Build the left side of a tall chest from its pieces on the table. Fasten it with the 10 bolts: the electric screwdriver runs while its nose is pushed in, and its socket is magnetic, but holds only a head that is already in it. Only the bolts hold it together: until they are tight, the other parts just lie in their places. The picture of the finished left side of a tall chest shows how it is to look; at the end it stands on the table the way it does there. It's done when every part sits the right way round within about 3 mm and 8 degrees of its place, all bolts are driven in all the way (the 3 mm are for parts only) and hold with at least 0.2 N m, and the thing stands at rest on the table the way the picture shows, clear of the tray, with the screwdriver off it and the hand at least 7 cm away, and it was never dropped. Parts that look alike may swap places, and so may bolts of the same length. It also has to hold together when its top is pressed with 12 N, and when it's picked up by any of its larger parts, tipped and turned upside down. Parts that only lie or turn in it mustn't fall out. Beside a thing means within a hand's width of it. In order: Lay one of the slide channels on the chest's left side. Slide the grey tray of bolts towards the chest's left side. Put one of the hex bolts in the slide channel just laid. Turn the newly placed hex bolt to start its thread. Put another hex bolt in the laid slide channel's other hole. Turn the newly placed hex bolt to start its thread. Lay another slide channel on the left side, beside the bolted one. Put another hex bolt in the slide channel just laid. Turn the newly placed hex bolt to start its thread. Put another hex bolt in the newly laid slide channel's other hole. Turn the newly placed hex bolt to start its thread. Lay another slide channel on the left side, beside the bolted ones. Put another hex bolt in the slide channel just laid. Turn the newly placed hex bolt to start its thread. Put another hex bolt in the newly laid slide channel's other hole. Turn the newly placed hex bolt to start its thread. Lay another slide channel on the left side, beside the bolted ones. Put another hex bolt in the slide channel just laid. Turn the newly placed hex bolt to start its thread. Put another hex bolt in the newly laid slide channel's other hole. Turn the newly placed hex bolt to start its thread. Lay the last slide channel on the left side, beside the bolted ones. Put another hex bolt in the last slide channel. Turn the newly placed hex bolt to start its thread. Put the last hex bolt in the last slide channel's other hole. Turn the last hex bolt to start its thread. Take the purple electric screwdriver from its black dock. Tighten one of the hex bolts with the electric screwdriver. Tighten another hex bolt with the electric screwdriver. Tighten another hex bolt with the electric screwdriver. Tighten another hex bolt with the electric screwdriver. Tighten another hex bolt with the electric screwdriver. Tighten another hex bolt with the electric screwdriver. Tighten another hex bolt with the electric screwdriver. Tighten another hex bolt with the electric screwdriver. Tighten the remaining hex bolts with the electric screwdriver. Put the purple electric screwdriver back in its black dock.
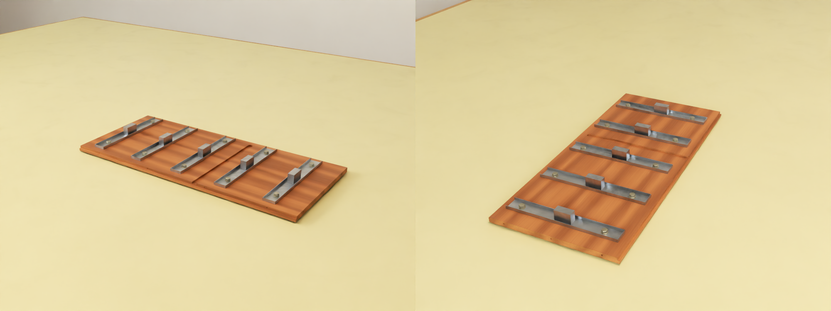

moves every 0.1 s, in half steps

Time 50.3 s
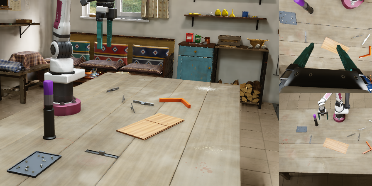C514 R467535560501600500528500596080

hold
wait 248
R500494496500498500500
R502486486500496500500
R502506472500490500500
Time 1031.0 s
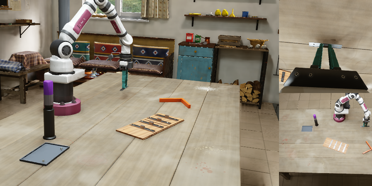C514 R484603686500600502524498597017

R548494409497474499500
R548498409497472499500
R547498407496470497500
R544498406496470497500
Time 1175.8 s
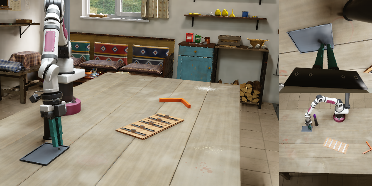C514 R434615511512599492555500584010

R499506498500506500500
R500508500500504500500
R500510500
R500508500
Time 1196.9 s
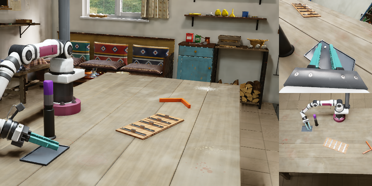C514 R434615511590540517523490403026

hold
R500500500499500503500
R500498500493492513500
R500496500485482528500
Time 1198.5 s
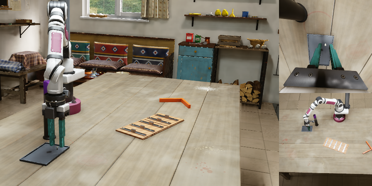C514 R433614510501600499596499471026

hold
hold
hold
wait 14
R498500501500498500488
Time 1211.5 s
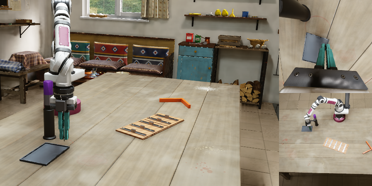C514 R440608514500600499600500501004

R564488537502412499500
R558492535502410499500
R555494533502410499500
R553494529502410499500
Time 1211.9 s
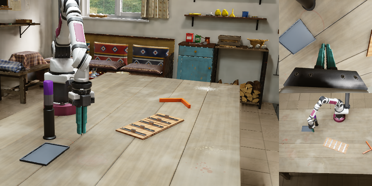C514 R453606522500600500577500564004

R551496530500412500500
R549498531499412498500
R550498528501410497500
R550498528502410499500
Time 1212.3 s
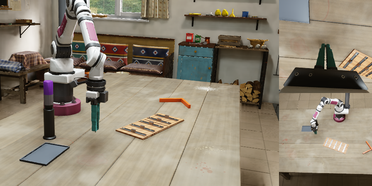C514 R465605528500600500520500598004

R548498529500412500500
R548500527500412500500
R549502527502410499500
R550502528502410499500
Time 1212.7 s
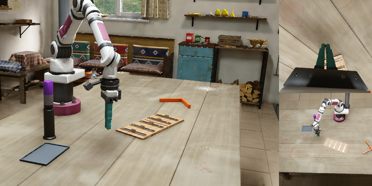C514 R476605535499600500453499588004

R549502531501412497500
R551504530501412497500
R554504531502412499500
R556504535502412499500
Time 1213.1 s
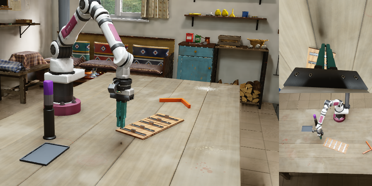C514 R487606542499600500408499540004

R558506535501410497500
R561508536501416497500
R561510536501424497500
R548518529501438497500
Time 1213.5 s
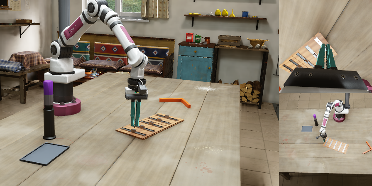C514 R500608550499600500403499477004

R531526520499454498500
R516522510499472498500
hold
hold
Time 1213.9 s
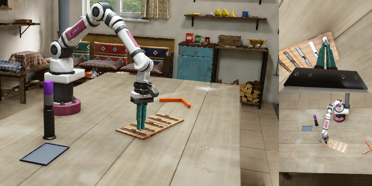C514 R504612553500600499411499455004

hold
R500500500
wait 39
R502500495
R506502490
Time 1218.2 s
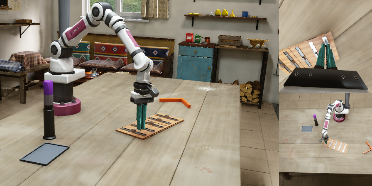C514 R504612552500600499411500455004

R507506487
R507508487
R504508491
R503506496
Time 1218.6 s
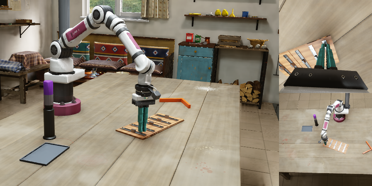C514 R506613550500600499411499455004

hold
hold
R500500500
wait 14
R500502500
R500506500
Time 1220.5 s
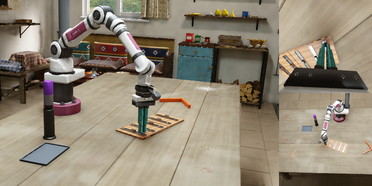C514 R506614550500600499411500455004

R500506500
R500504500
R500500500
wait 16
R500500500500498500500
R499502498
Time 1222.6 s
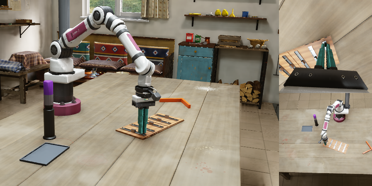C514 R506615550500600499411500455004

hold
R497502499
R497502499
R499502498
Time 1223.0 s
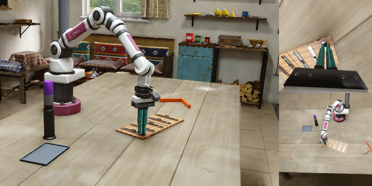C514 R505615549500600499411500455004

R499502498
R499502498
R500504500
hold
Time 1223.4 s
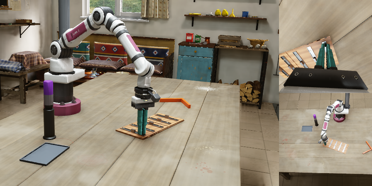C514 R505616549500600499411499455004

R500502500
hold
R500502500
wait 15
R501504502
hold
R498504501
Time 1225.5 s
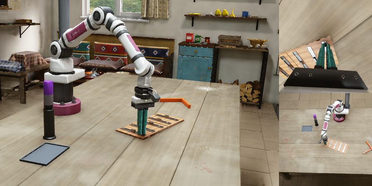C514 R505616549500600499411499454004

hold
hold
R499504498501500502500
hold
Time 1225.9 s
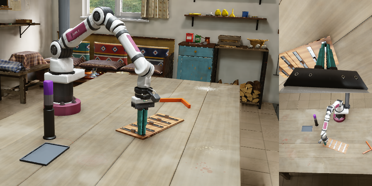C514 R505616549500600500411500454004

R499506498
R501506497
R502504499
hold
hold
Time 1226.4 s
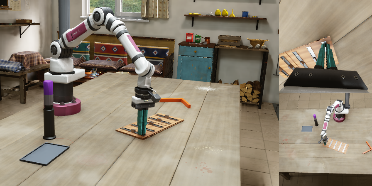C514 R505616549499600500411499454004

hold
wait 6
R502504499499510498500
R503504501499548498500
R501504502502586499500
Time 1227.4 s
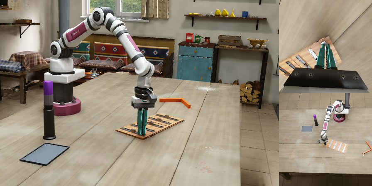C514 R505616549499600500403499477004

R501504502501600497500
R501504502499604498500
R501504502500606500500
R500504500502606499500
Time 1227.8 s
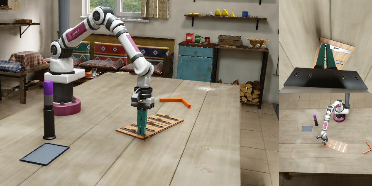C514 R505616549500600500415500553004

R502504499501604497500
R502504499499604498500
R502504499500604500500
R500504500501604497500
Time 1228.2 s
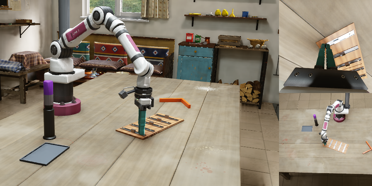C514 R505616549501600500477501597004

R500502500499606498500
R500504500500606500500
R500504500502604499500
R499504498501604497500
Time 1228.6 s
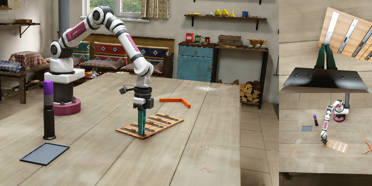C514 R505616549501600499554500584004

R499504498499604498500
R499504498500604500500
R499502498500604500500
R499504498500604500500
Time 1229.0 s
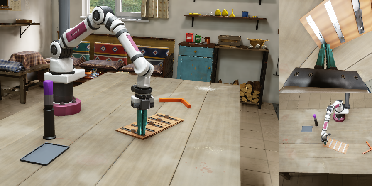C514 R505616549501600499598499522004

R499504498500604500500
R500504500500606500500
R500504500500606500500
R500504500500604500500
